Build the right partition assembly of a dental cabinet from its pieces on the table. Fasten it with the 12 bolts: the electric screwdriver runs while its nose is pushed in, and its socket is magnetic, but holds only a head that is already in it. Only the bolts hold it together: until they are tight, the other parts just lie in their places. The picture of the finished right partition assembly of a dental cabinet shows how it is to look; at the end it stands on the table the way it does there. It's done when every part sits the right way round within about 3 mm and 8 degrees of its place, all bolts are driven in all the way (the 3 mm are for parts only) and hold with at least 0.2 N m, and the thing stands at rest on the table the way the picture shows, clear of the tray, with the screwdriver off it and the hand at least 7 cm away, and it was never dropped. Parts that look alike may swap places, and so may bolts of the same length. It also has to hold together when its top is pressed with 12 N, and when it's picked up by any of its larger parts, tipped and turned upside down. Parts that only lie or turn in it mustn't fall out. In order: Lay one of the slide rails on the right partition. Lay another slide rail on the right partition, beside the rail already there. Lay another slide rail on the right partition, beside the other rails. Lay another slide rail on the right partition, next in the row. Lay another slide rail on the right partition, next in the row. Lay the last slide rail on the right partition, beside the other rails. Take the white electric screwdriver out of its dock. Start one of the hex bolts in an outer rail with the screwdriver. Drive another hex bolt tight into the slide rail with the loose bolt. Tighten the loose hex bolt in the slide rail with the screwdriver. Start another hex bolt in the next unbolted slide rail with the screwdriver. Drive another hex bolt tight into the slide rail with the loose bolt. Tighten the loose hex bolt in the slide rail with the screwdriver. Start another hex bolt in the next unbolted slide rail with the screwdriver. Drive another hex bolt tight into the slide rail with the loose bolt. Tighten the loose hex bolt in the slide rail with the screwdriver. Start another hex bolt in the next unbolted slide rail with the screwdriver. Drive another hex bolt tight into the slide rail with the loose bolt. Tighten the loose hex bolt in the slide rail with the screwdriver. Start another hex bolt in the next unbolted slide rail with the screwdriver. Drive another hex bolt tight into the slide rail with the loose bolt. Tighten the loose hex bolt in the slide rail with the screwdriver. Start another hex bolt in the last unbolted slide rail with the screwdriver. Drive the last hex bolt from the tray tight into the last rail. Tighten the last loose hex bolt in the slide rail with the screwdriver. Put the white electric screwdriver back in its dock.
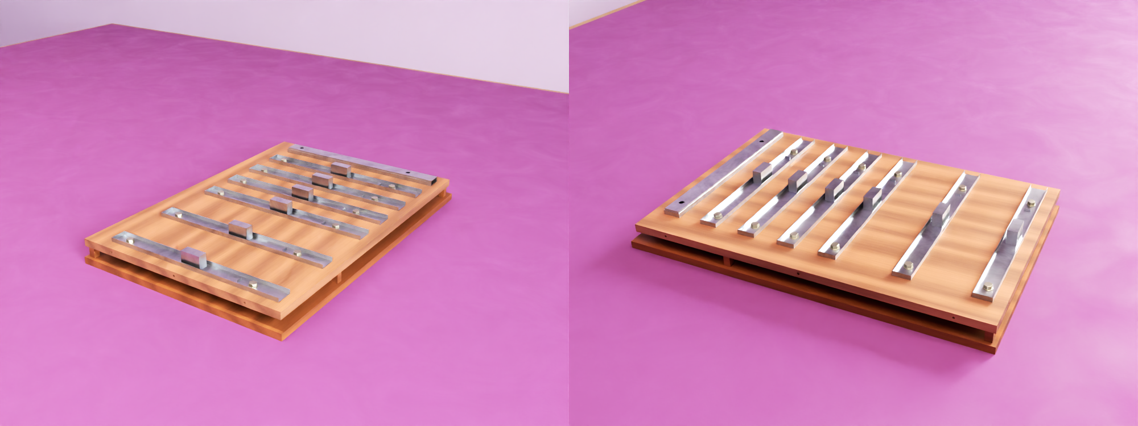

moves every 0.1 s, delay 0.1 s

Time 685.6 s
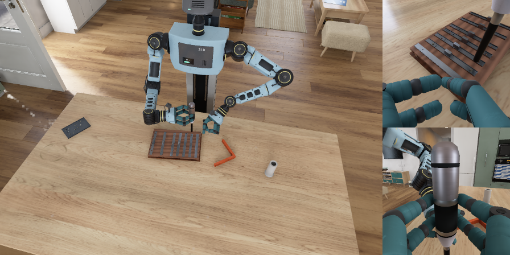C551 R502740468600500503503500400026t518479631i519520630m481521630r481479630e442756541 L522775464437560450438500579000t501500632i519487605m481487606r481513606e625713509

Ri502469485m502469485r502531485
Ri502469485m502469485r502531485
Ri502469485m502469485r502531485 L499499501
Ri502469484m502469484r502531484
Ri502469485m502469485r502531485
Ri502469485m502469485r502531485
Ri502469485m502469485r502531485
R499499501i502469485m502469485r502531485
Ri502469485m502469485r502531485
Ri502469485m502469485r502531485
Ri502469485m502469485r502531485
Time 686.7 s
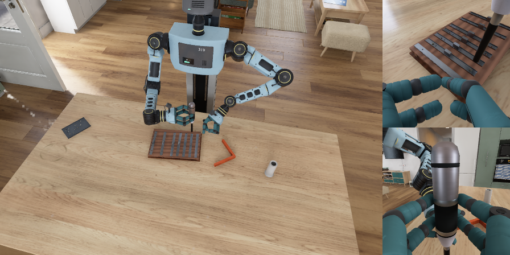C551 R502741468600500504504500400026t518479631i519521630m481521630r481479630e443756541 L522775464437560450438500579000t501500632i519487605m481487606r481513606e625713509

Ri502469485m502469485r502531485
Ri502469485m502469485r502531485
Ri502469485m502469485r502531485
Ri502469485m502469485r502531485
Ri502469485m502469485r502531485
Ri502469485m502469485r502531485
Ri502469485m502469485r502531485
Ri502469485m502469485r502531485
Ri502469485m502469485r502531485
Ri502469485m502469485r502531485
Ri502469485m502469485r502531485
Ri502469485m502469485r502531485
Ri502469485m502469485r502531485
Ri502469485m502469485r502531485
Ri502470485m502469485r502531485
Ri502470485m502469485r502531485
Ri502470485m502469485r502531485
Ri502469485m502469485r502531485
Ri502469485m502469485r502531485
Ri502470485m502469485r502531485
Ri502470485m502469485r502531485
Ri502470485m502469485r502531485
Ri502470485m502469485r502531485
Ri502470485m502469485r502531485
Ri502470485m502469485r502531485
Ri502470485m502469485r502531485
Ri502470485m502469485r502531485
Ri502470485m502469485r502531485
Ri502470485m502469485r502531485
Ri502470485m502469485r502531485
Ri502470485m502469485r502531485
Ri502470485m502469485r502531485
Ri502470485m502469485r502531485
Ri502470485m502469485r502531485
Ri502470485m502469485r502531485
Ri502470485m502469485r502531485
Ri502470485m502469485r502531485
Ri502470485m502469485r502531485
Ri502470485m502469485r502531485
Ri502470485m502469485r502531485
Ri502470485m502469485r502531485
Ri502470485m502469485r502531485
R499504501i502470485m502469485r502531485
R499512501i502470485m502469485r502531485
R498516501i502470485m502469485r502531484
R499515501i502470485m502469485r502531484
R499512501i502470485m502469485r502531485
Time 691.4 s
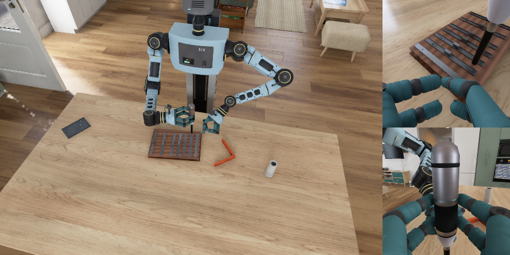C551 R502744468600499504504500400026t518479631i519521630m481521630r481479630e443756541 L522775464437560450438500579000t501500632i519487605m481487606r481513606e625713509

R500508501i502470485m502469485r502531485
R499505501i502470485m502469485r502531485
R499503501i502470485m502469485r502531484
R499503501i502470485m502469485r502531484
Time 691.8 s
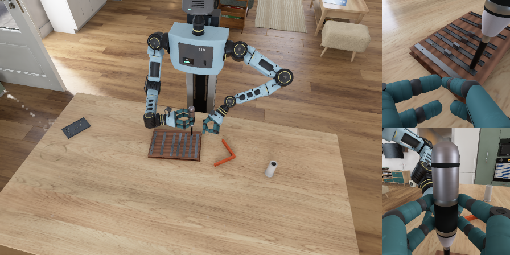C551 R501747468600499504504500400026t518479631i519521630m481521630r481479630e443756542 L522775464437560450438500579000t501500632i519487605m481487606r481513606e625713509

Ri502470485m502469485r502531484
R500502502i502470485m502469485r502531485
Ri502470485m502469485r502531485
Ri502470485m502469485r502531484
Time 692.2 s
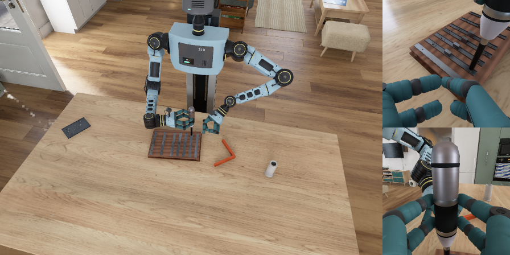C551 R501748468600499504504500400026t518479631i519521630m481521630r481479630e443756542 L522775464437560450438500579000t501500632i519487605m481487606r481513606e625713509

Ri502470485m502469485r502531484
Ri502470485m502469485r502531484
Ri502470485m502469485r502531484
Ri502470485m502469485r502531484
Ri502470485m502469485r502531484
Ri502470485m502469485r502531484
Ri502470485m502469485r502531484
Ri502470485m502469485r502531484
Ri502470485m502469485r502531484
R499500501i502470485m502469485r502531484
R499501501i502470485m502469485r502531484
R499502501i502470485m502469485r502531484
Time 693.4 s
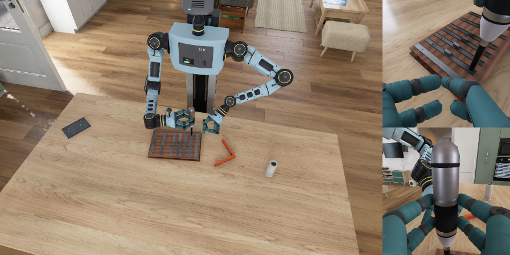C551 R501749468600500504504500400026t518479631i519521630m481521630r481479630e443756542 L522775464437560450438500579000t501500632i519487605m481487606r481513606e625713509

R500502501i502470485m502469485r502531484
R500502501i502470485m502469485r502531484
Ri502470485m502469485r502531484
R499502501i502470485m502469485r502531484
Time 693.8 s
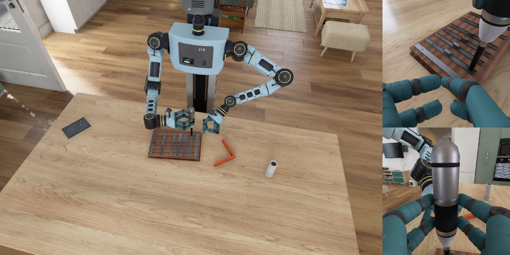C551 R501749468600499504504500400026t518479631i519521630m481521630r481479630e443756542 L522775464437560450438500579000t501500632i519487605m481487606r481513606e625713509

R499502501i502470485m502469485r502531484
R499503501i502470485m502469485r502532484
Ri502470485m502469485r502532484
Ri502470485m502469485r502532484
